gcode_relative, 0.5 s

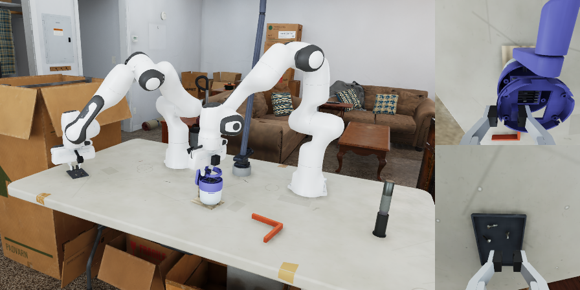R 459 -720 45, 0 0 -100, 90 -43 0, 14. L 436 2 157, -2 -6 -100, -97 24 0, 24. Camera 1617 576 662, -87 -39 -28, -42 91 4

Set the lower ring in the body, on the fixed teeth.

T2 G91 G1 X0.5 Y-0.2 Z-21.4 A0.0 B-0.3 C0.3 S14.1
